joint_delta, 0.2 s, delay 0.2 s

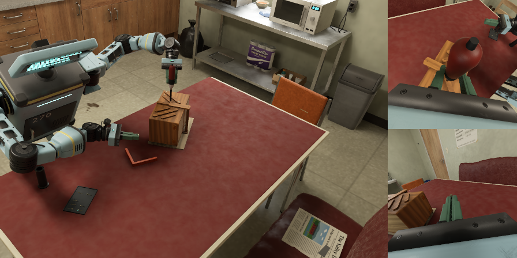R joints 111 7 -99 106 -9 -54 -85, 513 193 209, 68 73 -10, 73 -68 0, 2. L joints 102 116 -61 97 139 -77 -60, 350 571 302, 52 -49 -70, -68 -73 0, 33. Torso joints 361. Base. Camera 1482 -586 1174, -51 63 -59, 73 68 8

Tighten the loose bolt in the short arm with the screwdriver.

R500501500502500499500498 L497500534491501472518490
